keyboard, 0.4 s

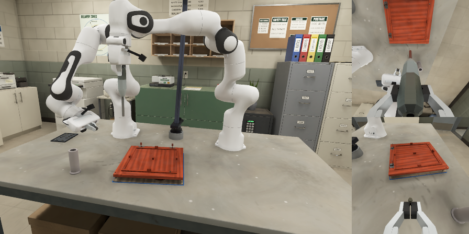R -412 339 1007, 86 47 -18, -20 -1 -98, 2. L -236 45 910, 0 100 0, -4 0 -100, 34. Camera 494, 1 25 97, 100 -3 0

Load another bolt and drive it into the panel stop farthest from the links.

R> d77 r25 s47 k2 l13 x2 L> x34
